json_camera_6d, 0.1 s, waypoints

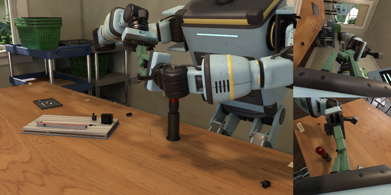R -11 -113 1012, 13 86 -50, -91 -9 -40, 0. L -8 -107 994, -40 -32 86, 18 -95 -27, 36. Base. Camera 409, 0 -97 -26
{"right": {"position": [-0.011, -0.113, 1.012], "rotation": [0.390, -0.507, -0.768, -0.911, -0.093, -0.401], "gripper": 0.000}, "left": {"position": [-0.008, -0.107, 0.994], "rotation": [-0.897, -0.047, -0.440, 0.180, -0.947, -0.265], "gripper": 0.036}, "base": [0.000, 0.000, 0.000]}

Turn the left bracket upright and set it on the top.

{"right": {"position": [-0.011, -0.114, 1.013], "rotation": [0.386, -0.508, -0.770, -0.912, -0.084, -0.402], "gripper": 0.000}, "left": {"position": [-0.002, -0.102, 0.983], "rotation": [-0.896, -0.048, -0.441, 0.179, -0.949, -0.261], "gripper": 0.036}, "base": [0.000, 0.000, 0.000]}
